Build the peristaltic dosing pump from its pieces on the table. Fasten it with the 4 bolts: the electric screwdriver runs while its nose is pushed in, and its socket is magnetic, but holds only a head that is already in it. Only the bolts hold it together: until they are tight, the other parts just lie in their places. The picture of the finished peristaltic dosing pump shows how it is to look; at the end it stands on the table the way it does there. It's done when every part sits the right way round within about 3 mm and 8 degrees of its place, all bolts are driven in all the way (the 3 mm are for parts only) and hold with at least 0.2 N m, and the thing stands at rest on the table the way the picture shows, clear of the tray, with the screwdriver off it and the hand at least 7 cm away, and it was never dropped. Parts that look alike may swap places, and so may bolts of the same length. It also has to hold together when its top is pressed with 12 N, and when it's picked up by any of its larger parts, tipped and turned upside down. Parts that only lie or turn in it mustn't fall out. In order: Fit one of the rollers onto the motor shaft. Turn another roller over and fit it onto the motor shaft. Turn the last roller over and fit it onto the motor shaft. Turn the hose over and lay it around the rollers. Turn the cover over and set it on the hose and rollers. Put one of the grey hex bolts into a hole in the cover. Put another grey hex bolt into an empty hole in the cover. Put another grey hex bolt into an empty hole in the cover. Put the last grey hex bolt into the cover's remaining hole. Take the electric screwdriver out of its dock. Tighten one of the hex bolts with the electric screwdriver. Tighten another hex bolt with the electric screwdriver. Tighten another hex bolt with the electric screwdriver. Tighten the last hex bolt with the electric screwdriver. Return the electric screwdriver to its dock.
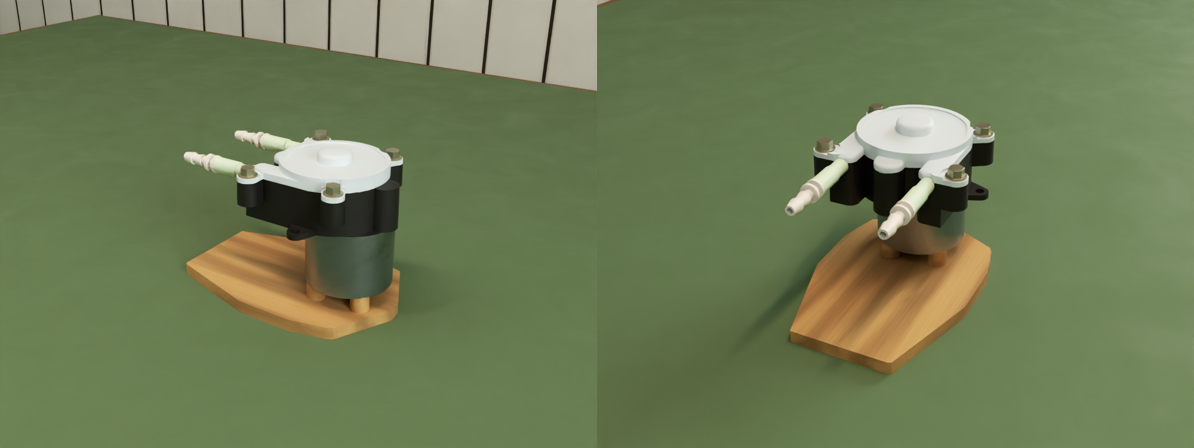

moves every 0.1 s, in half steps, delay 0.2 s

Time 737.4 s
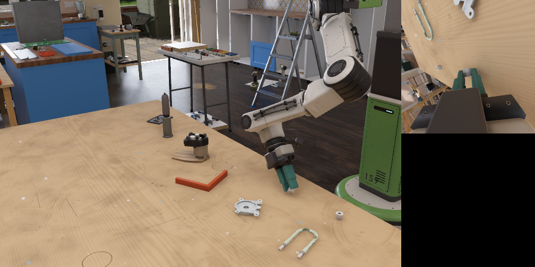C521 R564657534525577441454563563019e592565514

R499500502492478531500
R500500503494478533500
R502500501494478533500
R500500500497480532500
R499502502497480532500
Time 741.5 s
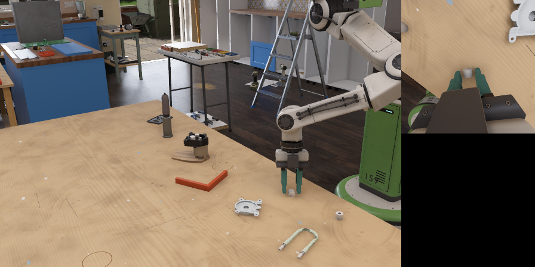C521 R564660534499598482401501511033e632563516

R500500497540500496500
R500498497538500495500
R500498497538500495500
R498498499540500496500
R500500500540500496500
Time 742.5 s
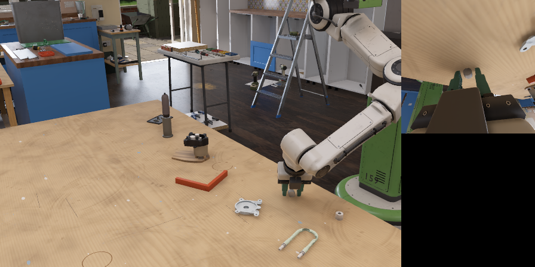C521 R564659533506586551401500512033e631567518

R500498500538500495500
R502498501538500495500
R500498500538500495500
R500498500535500496500
R500500500527500497500
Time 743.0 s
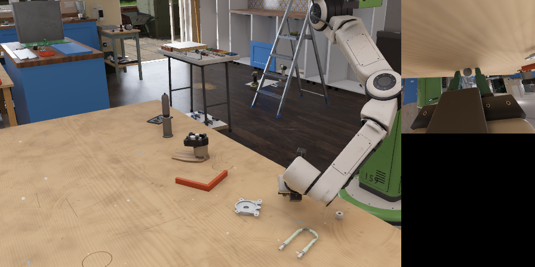C521 R564659533509565576401500512033e621577520

R500500500516500499500
R501502498507502497500
hold
R500500500500500500500
hold
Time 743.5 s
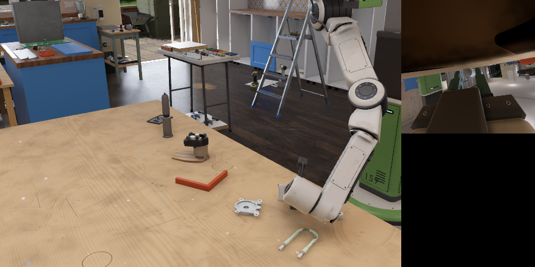C521 R564659532511547588401500512033e611583522

R500498500500500500467
hold
R500500500
hold
hold
hold
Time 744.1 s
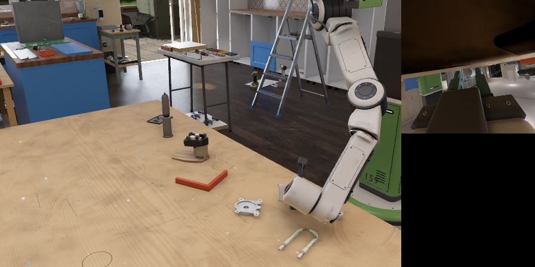C521 R564659532511547588401500512032e611583522

hold
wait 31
R500494503499500502500
R499484504e514486491
R493466510498504513500
R484448518496510526500
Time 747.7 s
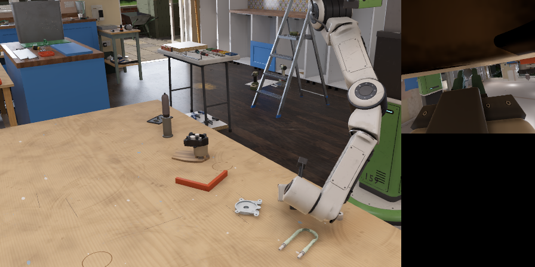C521 R564658533511547587401500512019e611583522

R473436530492514539500
R464434540489518549500
R457438550487522555500e544482500
R452442557487524555500
R447450560486526554500
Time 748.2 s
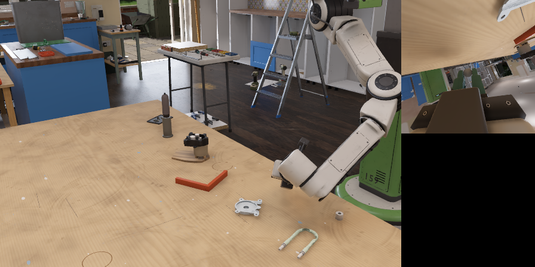C521 R558645539506555583406475523019e623577520

R440456563484528553500
R439464564483528552500e492508501
R438470566481530550500
R438474566479530549500
R439478567479532546500
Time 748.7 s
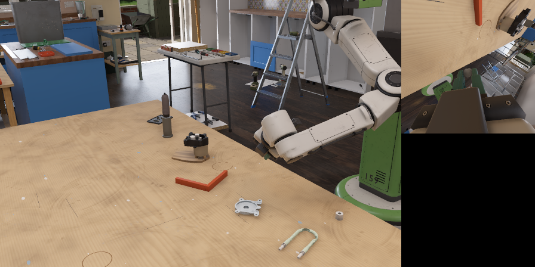C521 R544633555495567574437440550019e627576521

R440482566479534546500e459508495
R439486567477534545500
R437488568474534543500
R437492570472536542500
R438496569474538540500
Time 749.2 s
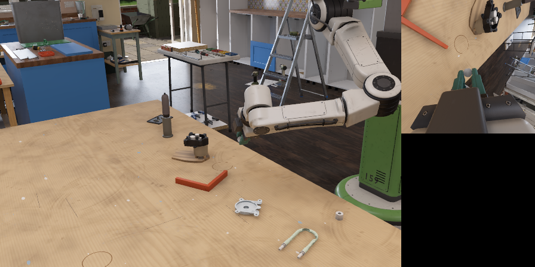C521 R529628571486576564480435573019e617579520

R438500566472538539500e418494498
R437502568470538538500
R438502569469540537500
R440506570468540534500
R442510567468540531500
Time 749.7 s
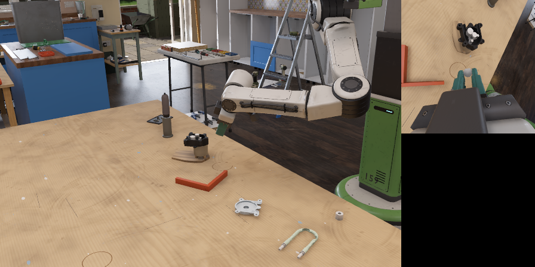C521 R510627591475584548533460586019e595578520

R448516559471534526500e405482523
R460524545476526520500
R477526528485516511500
R491520513494508505500
R498512503
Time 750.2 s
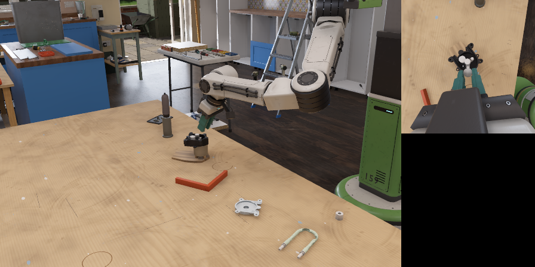C521 R497630606468588536565493576019e570575525

hold
hold
hold
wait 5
R500500500499500502500
hold
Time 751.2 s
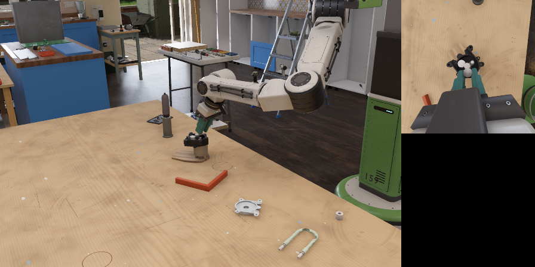C521 R495634609466588533569499572019e568576526

hold
R501500498
R504502498500498500500
R504506498
R501508498
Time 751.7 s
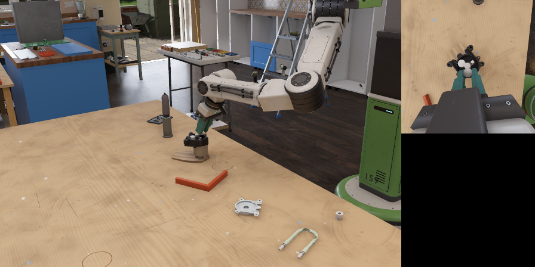C521 R495634608466588533569500572019e568576526

R498510499
R499510502
R499510502
R499508502
R499506502
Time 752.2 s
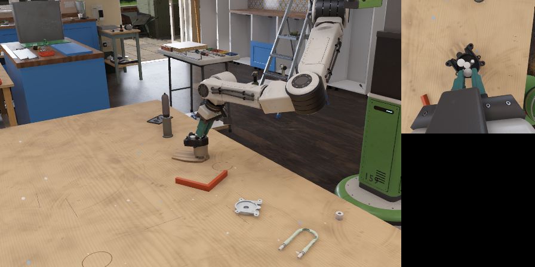C521 R495636608466588533568499573019e569577527

R497502500
R498500499502500501500
R500500500
hold
R502500501
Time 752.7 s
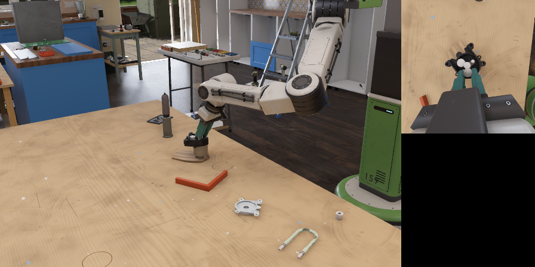C521 R494637608465588533568499573019e569578527

hold
R500500503
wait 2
R499498502
R498498499
R500500500
hold
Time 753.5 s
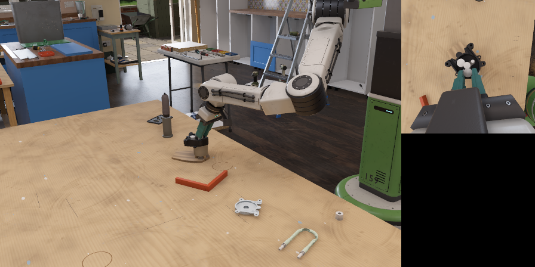C521 R495637608465588533568500573019e570578527

R502504501
R502506501
R502506501
hold
hold
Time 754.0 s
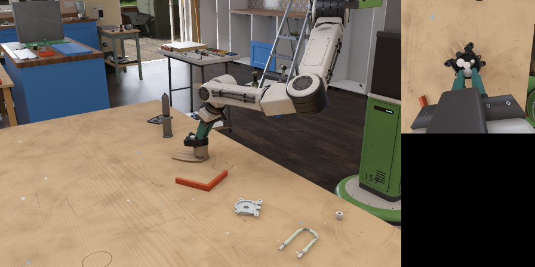C521 R495638608465588533568500573019e570579527

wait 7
R500500500501500498508
R500500500496500495500
R500502500491500491500
R502502501486500485500
R502502501481500479500
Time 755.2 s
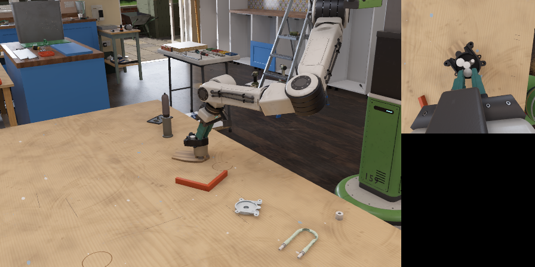C521 R495639608466588533568499573019e569579528

R500502500478500476500
R500502500476502475508
R501504498476500475500
R500504500475500477500
R500502500480500480500e444474536
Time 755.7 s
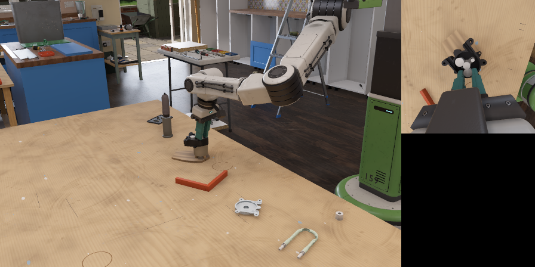C521 R495639608484597517568499573020e554573533

R500500500484500484515
R501500498491500491507
R502500501
R500500500498500499497
hold
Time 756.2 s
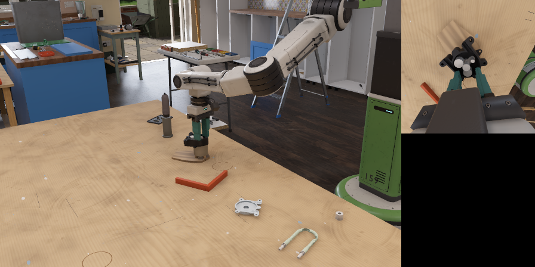C521 R495640608500600501568500573035e542567541

hold
hold
hold
R500500500502500501497
hold
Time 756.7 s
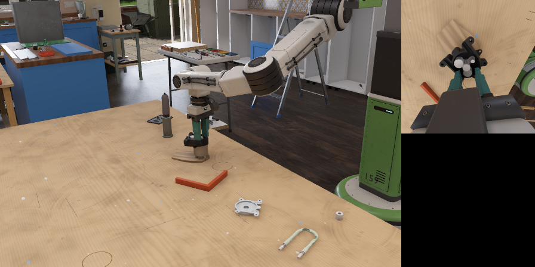C521 R495640608500600500568500573032e541567542

hold
R500498500500500500496
hold
hold
hold
hold
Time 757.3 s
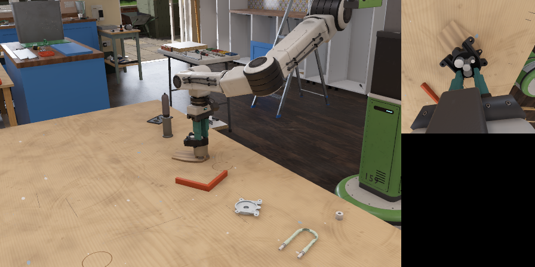C521 R495640608500600501568500573028e542567541

hold
R501500498500500500503
hold
R502500501
hold
R500500500498500499503
R500498500500500500497
hold
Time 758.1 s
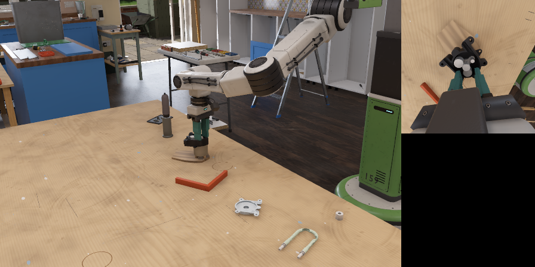C521 R495640608500600501568500573031e542568541

hold
R500500500500500500496
R500496500
R500490500
R500480500
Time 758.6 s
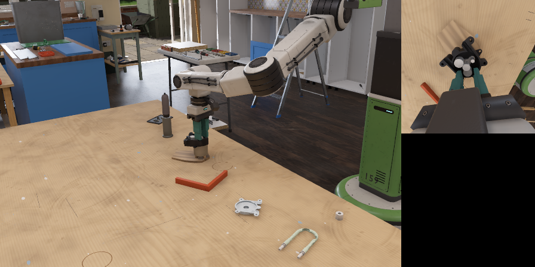C521 R495640608500600501568500573027e542568541

R502474501
R502476501
R502482501
R500490500
hold
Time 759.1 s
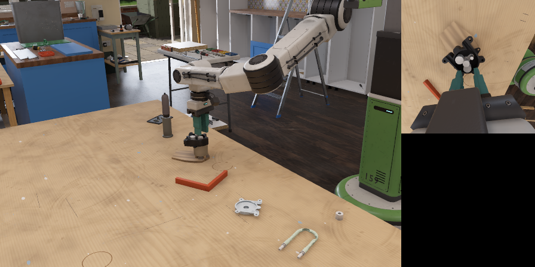C521 R495635608500600501568500573027e541566540

hold
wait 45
R501498498
R510496490500496500500
R519494477500492500507
R540492455500484500500e540494458
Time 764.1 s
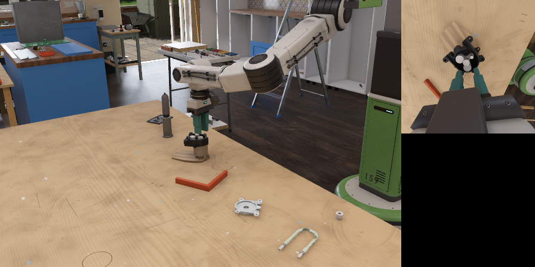C521 R495634608500600501568500573027e541565540

R556492432498476499500
R567492417498472499500
R570494413500472500500
R570498410500472500500e603494436
R565500409500470500500
